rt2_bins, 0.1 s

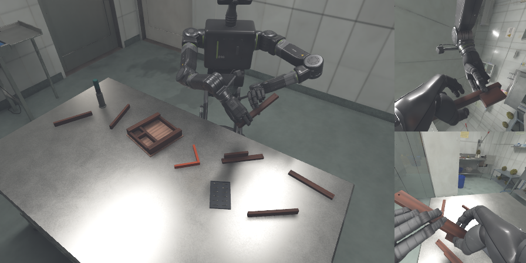R 621 69 295, -27 44 -85, 86 51 -1, 22, tips 15 29 124, 24 66 125, 6 66 125, -10 43 56, -22 42 51. L 584 116 324, 97 14 -20, -25 43 -87, 34, tips 15 -23 125, 24 -71 125, 6 -71 125, -10 -41 61, -22 -40 55. Base. Camera 1542 -95 1059, -73 -4 -68, -6 100 1

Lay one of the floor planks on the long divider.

0 128 128 128 128 128 128 236 128 128 128 128 128 128 128 128 128 128 128 128 128 128 128 128 128 128 128 128 128 161 128 128 128 128 128 128 128 128 128 128 128 129 128 128 128 128 128 128
